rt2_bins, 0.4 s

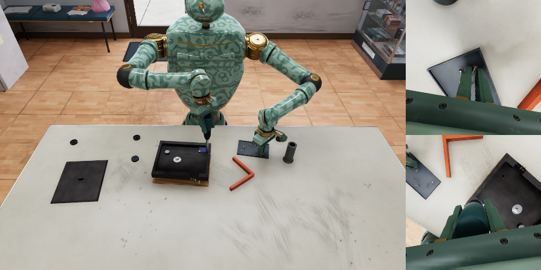R 498 11 197, 18 18 -97, 73 -68 0, 37. L 462 263 15, 0 0 -100, 70 -72 0, 8. Base. Camera 1406 -3 991, -74 -1 -68, -1 100 0

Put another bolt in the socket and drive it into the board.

0 128 128 128 128 128 128 255 128 128 128 128 128 128 254 128 128 128
